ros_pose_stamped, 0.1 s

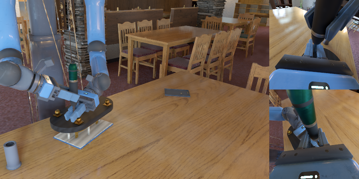R 528 -106 216, 10 87 -49, 99 -14 -4, 30. L 536 -125 139, 47 -83 -29, -86 -50 4, 14. Base. Camera 1292 -403 573, -74 55 -38, 58 81 3
right_pose: {position: {x: 0.5284, y: -0.1059, z: 0.2158}, orientation: {x: -0.656, y: -0.560, z: -0.371, w: 0.344}}
right_gripper: {position: 0.0299}
left_pose: {position: {x: 0.5359, y: -0.1251, z: 0.1391}, orientation: {x: 0.703, y: -0.389, z: 0.509, w: 0.311}}
left_gripper: {position: 0.0138}
base: {forward: 0.0000, left: 0.0000, turn_left: 0.000}

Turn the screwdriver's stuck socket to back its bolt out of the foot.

right_pose: {position: {x: 0.5291, y: -0.1063, z: 0.2167}, orientation: {x: -0.657, y: -0.560, z: -0.371, w: 0.342}}
right_gripper: {position: 0.0000}
left_pose: {position: {x: 0.5355, y: -0.1245, z: 0.1386}, orientation: {x: 0.701, y: -0.390, z: 0.510, w: 0.309}}
left_gripper: {position: 0.0000}
base: {forward: 0.0001, left: -0.0001, turn_left: 0.000}
